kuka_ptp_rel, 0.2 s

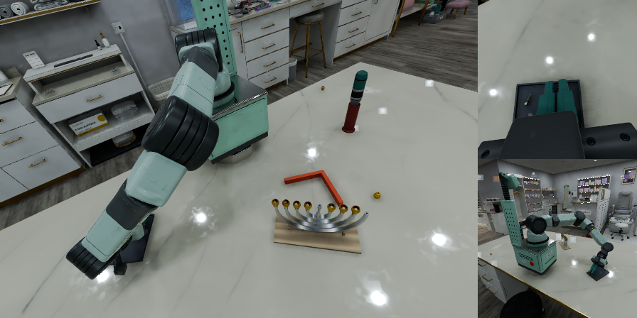R joints 25 89 -51 84 29 70 125, 127 -402 781, -71 29 -64, 38 92 0, 6. Camera 637 -253 1330, -67 29 -68, 51 84 -15

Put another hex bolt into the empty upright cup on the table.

PTP_REL {A1 -0.82, A2 -1.41, A3 -0.30, A4 1.86, A5 -0.19, A6 -0.72, A7 -0.83}
GRIP(3.6)
